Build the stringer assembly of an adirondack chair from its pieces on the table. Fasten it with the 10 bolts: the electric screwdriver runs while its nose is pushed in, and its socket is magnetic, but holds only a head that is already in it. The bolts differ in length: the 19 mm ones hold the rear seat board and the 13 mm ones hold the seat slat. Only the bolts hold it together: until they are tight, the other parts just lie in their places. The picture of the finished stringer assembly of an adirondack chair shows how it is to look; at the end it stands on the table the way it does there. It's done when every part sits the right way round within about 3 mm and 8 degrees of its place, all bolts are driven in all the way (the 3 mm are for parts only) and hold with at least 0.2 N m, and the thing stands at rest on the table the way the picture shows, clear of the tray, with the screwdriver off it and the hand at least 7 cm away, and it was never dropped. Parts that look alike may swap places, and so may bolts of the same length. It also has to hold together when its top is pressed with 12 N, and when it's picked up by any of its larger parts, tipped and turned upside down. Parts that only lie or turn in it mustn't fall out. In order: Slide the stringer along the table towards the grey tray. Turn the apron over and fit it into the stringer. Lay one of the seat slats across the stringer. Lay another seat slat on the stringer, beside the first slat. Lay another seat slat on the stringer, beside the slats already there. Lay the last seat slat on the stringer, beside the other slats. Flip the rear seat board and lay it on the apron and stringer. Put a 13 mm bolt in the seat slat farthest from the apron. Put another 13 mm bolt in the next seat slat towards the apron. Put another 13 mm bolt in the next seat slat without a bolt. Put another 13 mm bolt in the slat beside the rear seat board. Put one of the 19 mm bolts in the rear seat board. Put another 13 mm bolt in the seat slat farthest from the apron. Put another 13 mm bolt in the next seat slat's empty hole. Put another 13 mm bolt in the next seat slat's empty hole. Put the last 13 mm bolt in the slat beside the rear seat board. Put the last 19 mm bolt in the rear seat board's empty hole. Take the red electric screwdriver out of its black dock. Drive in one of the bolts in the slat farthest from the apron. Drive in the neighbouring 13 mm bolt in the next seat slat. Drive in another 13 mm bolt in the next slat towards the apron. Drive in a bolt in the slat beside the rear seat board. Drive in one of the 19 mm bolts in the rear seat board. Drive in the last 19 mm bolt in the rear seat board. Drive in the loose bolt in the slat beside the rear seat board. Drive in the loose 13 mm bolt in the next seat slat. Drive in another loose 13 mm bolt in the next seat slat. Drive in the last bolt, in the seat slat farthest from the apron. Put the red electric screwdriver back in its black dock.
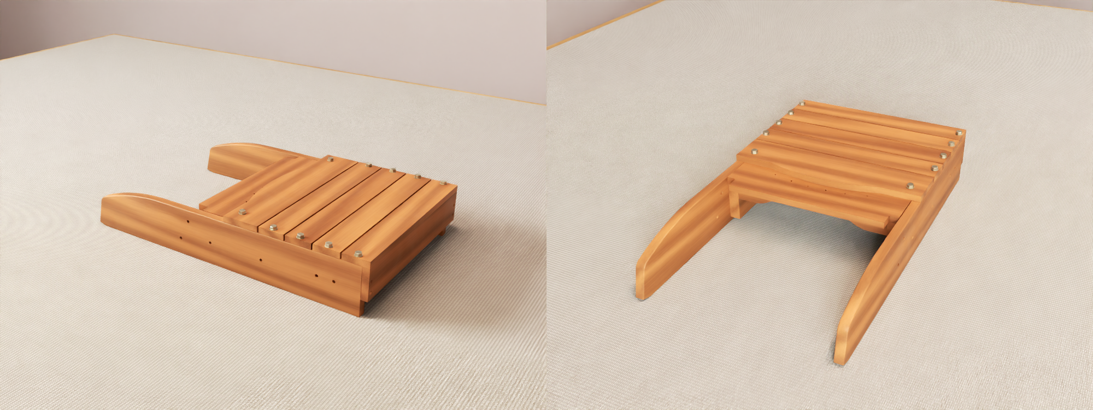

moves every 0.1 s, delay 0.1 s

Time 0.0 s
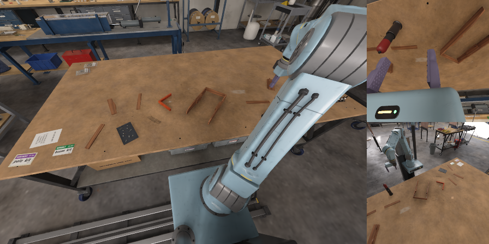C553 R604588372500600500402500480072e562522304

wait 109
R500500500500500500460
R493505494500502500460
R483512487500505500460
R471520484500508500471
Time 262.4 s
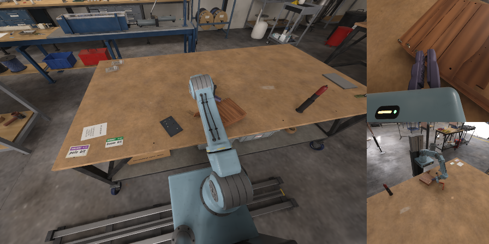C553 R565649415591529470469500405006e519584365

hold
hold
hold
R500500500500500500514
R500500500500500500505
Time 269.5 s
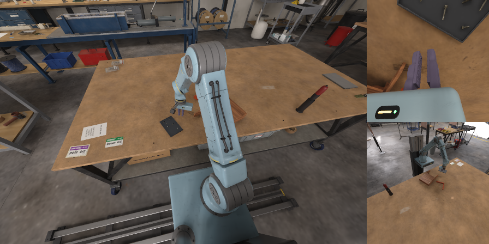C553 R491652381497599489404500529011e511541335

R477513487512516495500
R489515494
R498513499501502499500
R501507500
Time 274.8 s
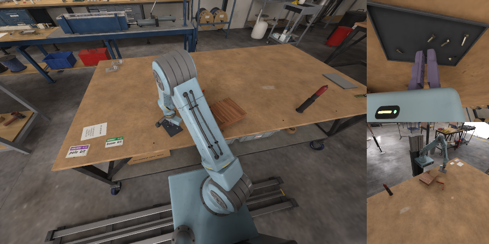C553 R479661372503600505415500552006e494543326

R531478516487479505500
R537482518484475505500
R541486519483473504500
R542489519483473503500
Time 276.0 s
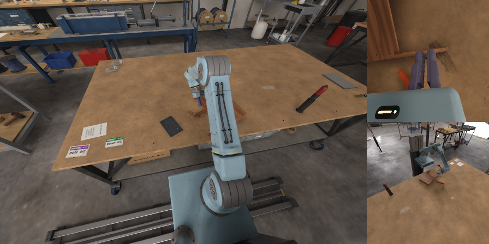C553 R530643397533579449417500445006e526559355

R546493524488471486500
R545492526489471485500
R541494525491473485500
R535498521494476486500
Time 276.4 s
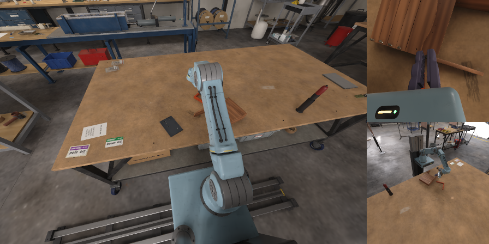C553 R549640407566561457446499416006e522568359

R525505516496482490500
R512512508498491495500
R503514502
hold
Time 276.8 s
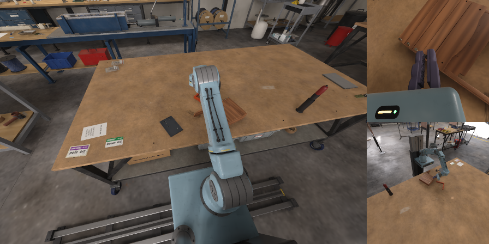C553 R561641413583548471468499405006e521572361

hold
hold
hold
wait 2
R499501498
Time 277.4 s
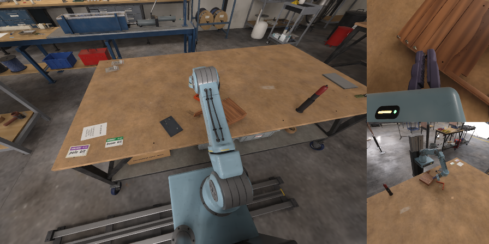C553 R561644414583548472469500405006e521573361

R498502492
R497503488
R498503487
R498504489
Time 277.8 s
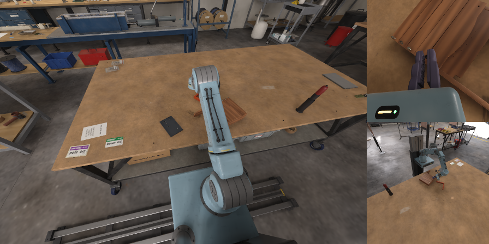C553 R560645410583548472469500405006e520571360

R499504493
R499504497
R500504499
hold
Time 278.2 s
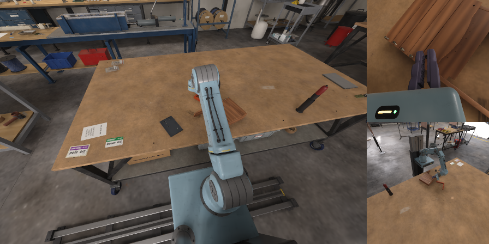C553 R559647407583548472469500405006e520569359

hold
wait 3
R500501500
hold
R500501500
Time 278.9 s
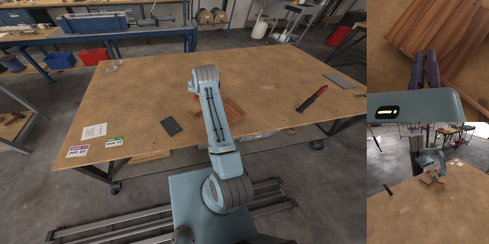C553 R559647407583548472469500405006e520570360

hold
hold
hold
hold
hold
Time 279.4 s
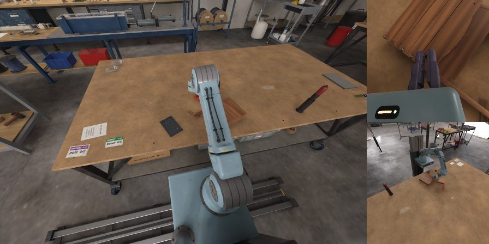C553 R559647407583548472469500405006e520570360

R499501500
R497501500
hold
R497502500
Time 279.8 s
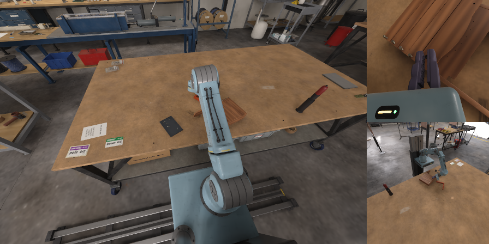C553 R559647407584547472469500405006e520570360

R497502501
hold
R497502501
hold
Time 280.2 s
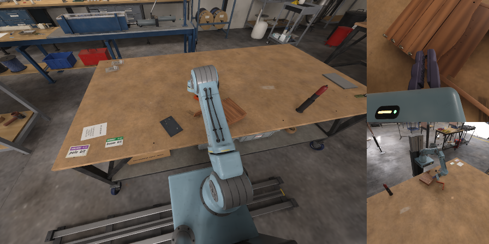C553 R558647408584547472469500405006e519570360

R499501500
R500502500
R501502500
R501500499500500499500
R501500500499500496500
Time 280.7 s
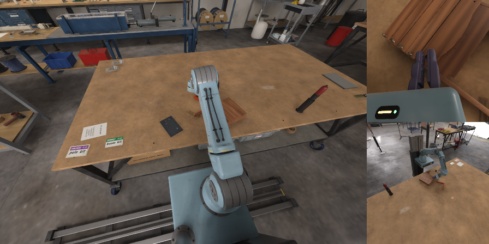C553 R559648407584547472469500405006e520571360

R499500500497500492500
R498500500496500489500
R498500500496500489500
R498500500496500490500
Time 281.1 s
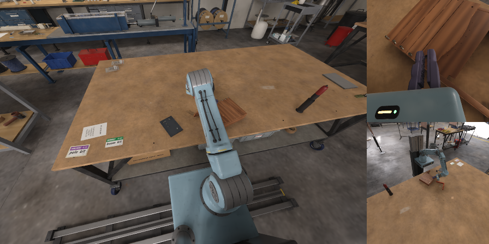C553 R558648407589536471469500405006e515575361

R498501501497500490500
R498501501497500491500
R498502501498500493500
R499503500
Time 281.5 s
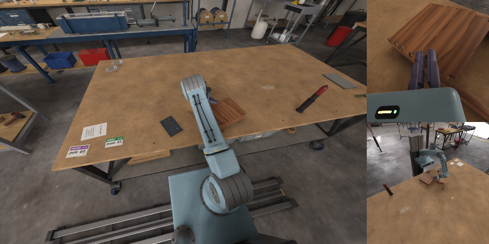C553 R557648408593522469469500405006e509582362

R500503500
R500502500
hold
hold
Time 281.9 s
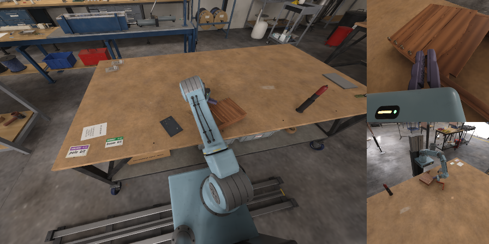C553 R557649408593520469469500405006e508585363

hold
R500500500499500500514
R500500500499500500505
hold
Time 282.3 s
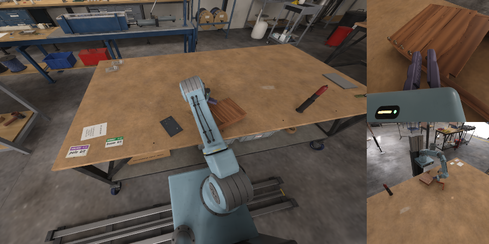C553 R557649408593520469469499405019e508585363

hold
hold
R499497500
R499493501
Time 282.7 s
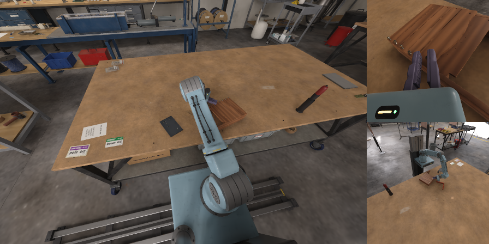C553 R557649408593520469469499405011e508585363

R500489506
R501488512
R502491516
R503495515e506508505
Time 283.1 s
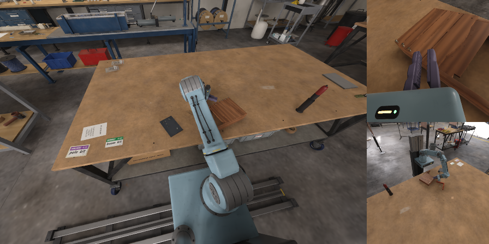C553 R557645411593520469469499405011e508584362

R502498509
R501498503
hold
hold
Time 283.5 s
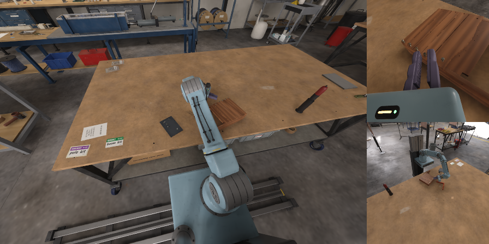C553 R558644415593520469469499405011e510587364

hold
hold
hold
hold
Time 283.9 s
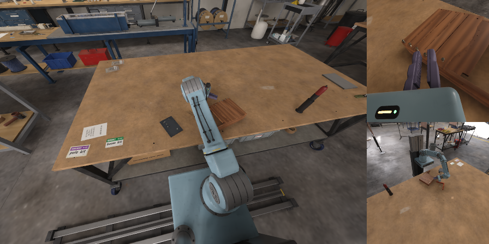C553 R558644415593520469469499405011e510587364

R492502496502500504500
R478504490504501510500
R464505485506501517500
R455508483508501522500
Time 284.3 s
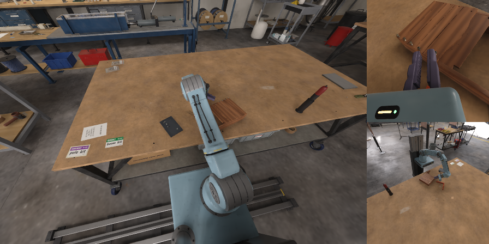C553 R551645412590530469468500405011e509583362

R451508482509502524500
R448507481508503524500
R447507480508503524500
R448507480509502524500e514470486
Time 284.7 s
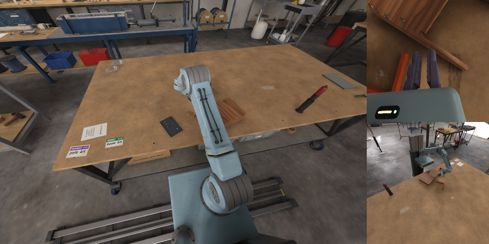C553 R530649404573563473466500406011e511568356

R448507481510502524500
R447507481510502525500
R446507481510502525500
R447507480510503525500
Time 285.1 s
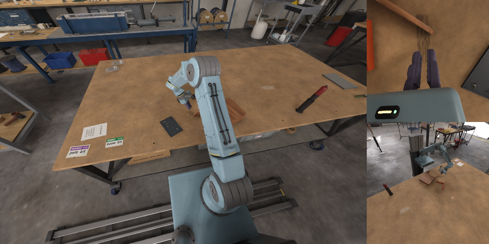C553 R507651395545587483464500407011e516557350

R448506481509503524500
R447504481510502525500
R450504483510502523500
R453506484509502521500
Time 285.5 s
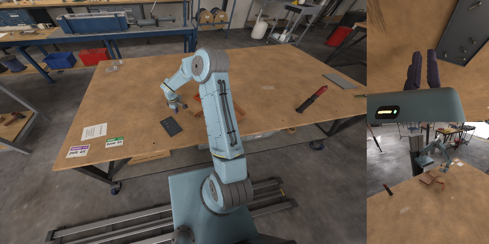C553 R484654387511599495461500408011e519549345

R466511489506501515500
R485515496503501507500
R497514500
R500508501500500501500
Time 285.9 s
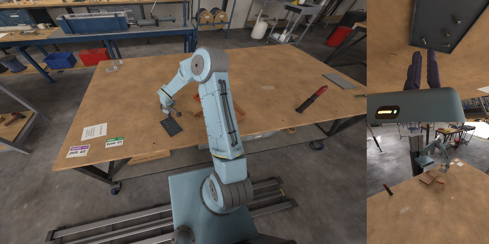C553 R473658383494600503459500409011e519548344

hold
R501500500
hold
hold
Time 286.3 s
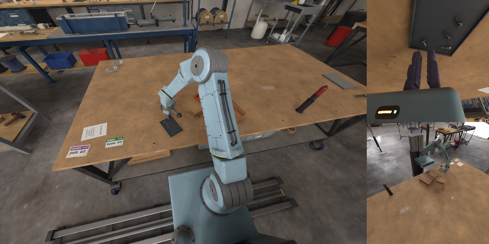C553 R473659383494600503459500409011e519549345

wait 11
R501501500500499500500
R504508499500497500500
R507514498500494500500
R506513498500495500500
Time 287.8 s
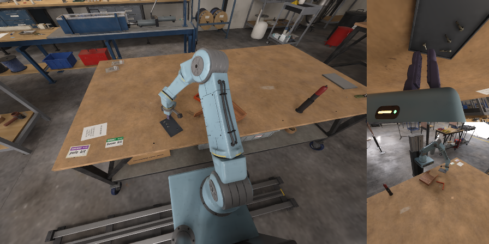C553 R474662383493600502462500408011e519550346

R504509499
R502506500
R501504500
R500502499
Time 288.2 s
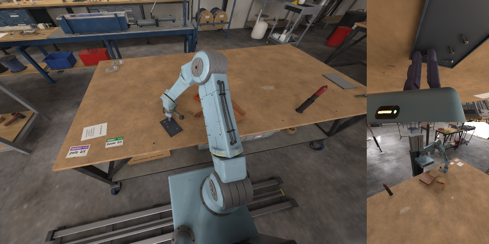C553 R476665382493600502465500406011e520552348

R500502500
hold
R500501500
hold
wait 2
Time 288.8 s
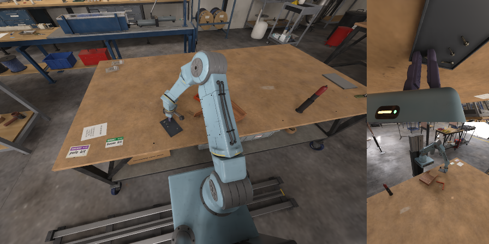C553 R476666382493600502465500406011e519552348

R501500500
R502500499
R502500500
R501500501
R500500502
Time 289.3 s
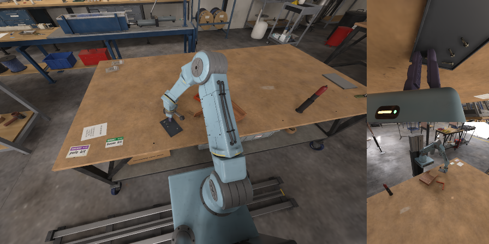C553 R476666382493600502465500406011e520552348

hold
hold
R500500500500500500490
hold
